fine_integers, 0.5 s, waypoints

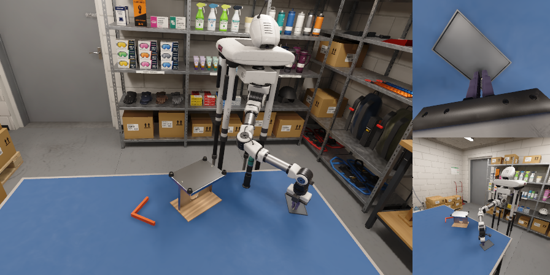R 812 91 785, -9 11 -99, 77 64 0, 6. Base. Camera 1638 -561 1700, -85 15 -50, 14 99 7
81179,9099,78494,-12864,-27250,-864,607,0,0,0

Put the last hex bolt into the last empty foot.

80772,4521,82725,-19884,-22736,-603,0,-10,-18,-1
